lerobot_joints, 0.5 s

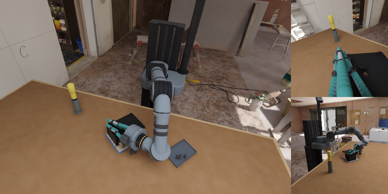R joints -4 -11 69 75 -97 127 78, 533 -140 103, -38 -91 -18, -84 25 48, 15. Torso joints 640. Base. Camera 998 124 704, -76 -16 -63, -26 96 8
{"j1.pos": -4.0, "j2.pos": -11.3, "j3.pos": 69.2, "j4.pos": 75.4, "j5.pos": -97.2, "j6.pos": 127.1, "j7.pos": 77.8, "grip.pos": 11, "t1.pos": 639.9, "forward.pos": 0.0, "left.pos": 0.0, "turn_left.pos": 0.0}

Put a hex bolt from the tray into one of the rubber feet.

{"j1.pos": -4.0, "j2.pos": -11.4, "j3.pos": 69.2, "j4.pos": 75.6, "j5.pos": -97.2, "j6.pos": 127.0, "j7.pos": 78.0, "grip.pos": 23, "t1.pos": 639.9, "forward.pos": 0.0, "left.pos": -0.2, "turn_left.pos": 0.0}
